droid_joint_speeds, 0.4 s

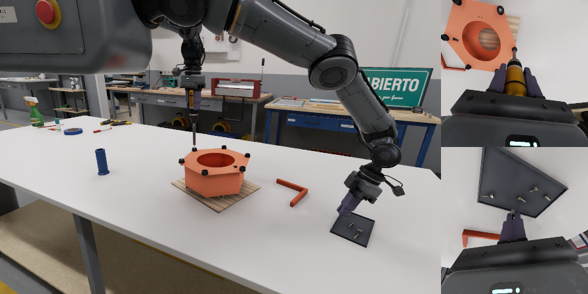R joints 42 66 -95 33 -58 46 -38, 244 -672 803, -6 37 -93, -99 -15 0, 3. L joints 104 -10 -108 82 -72 17 150, 430 -111 1071, 0 0 -100, 53 85 0, 35. Torso joints 517. Base. Camera -433 -428 1221, 92 21 -33, 23 -97 2

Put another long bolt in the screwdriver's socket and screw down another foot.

[0.00, 0.00, 0.00, 0.00, 0.00, 0.00, 0.00, 1.00, -0.02, 0.00, -0.01, -0.01, 0.01, -0.01, -0.01, 1.00, 0.000, 0.000, 0.000, 0.000]
